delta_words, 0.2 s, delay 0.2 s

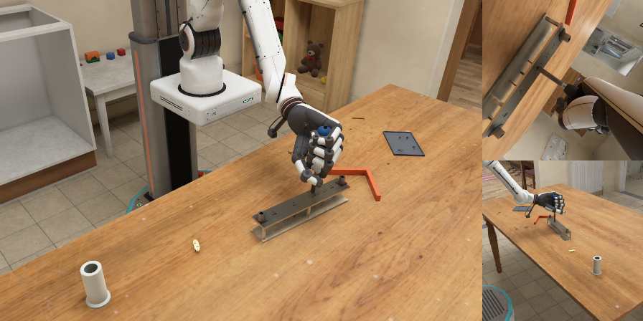R 161 557 784, -28 20 -94, 95 20 -24, 0, tips 49 91 145, 29 59 91, 8 56 92, -14 51 86, -32 48 81. Base. Camera 717, 1 55 84, 100 -1 0

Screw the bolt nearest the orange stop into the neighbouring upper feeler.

R left 1 down 5 away 2 tipnear 1 ccw 1 tipleft 1t500501500i501506492m500510493r499509493l500510490 B500500500
